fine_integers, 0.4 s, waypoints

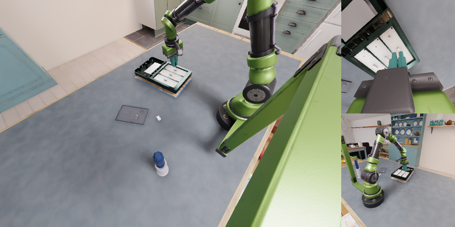R 426 -30 107, 2 -18 -98, -25 -95 17, 6. Camera 27 448 533, 36 -41 -84, -75 -67 0
42628,-2985,10676,29353,-3779,635,619

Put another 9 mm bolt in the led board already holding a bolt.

38337,-4794,9084,31567,1807,-272,23
